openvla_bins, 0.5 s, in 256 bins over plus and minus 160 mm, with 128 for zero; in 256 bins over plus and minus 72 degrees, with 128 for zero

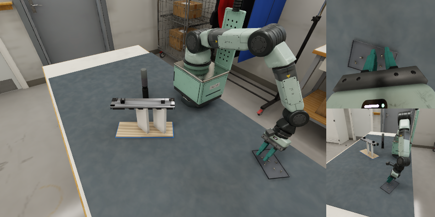R 458 216 814, -35 84 42, -54 -55 64, 25. Camera 1482, 0 -76 -65

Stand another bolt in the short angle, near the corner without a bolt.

127 133 133 127 128 127 54
